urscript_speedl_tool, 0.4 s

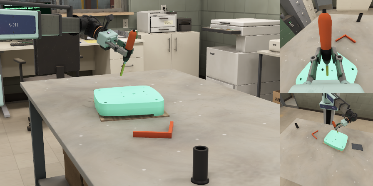R -55 218 1640, 75 43 -51, -60 13 -79, 30. Base. Camera 473, 0 23 97, 100 1 0

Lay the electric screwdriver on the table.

speedl(in_tool([-0.114, 0.056, -0.198, -0.30, -0.81, 0.28]), a=5)
rq_move(202)
set_base([0.000, 0.000, 0.000])
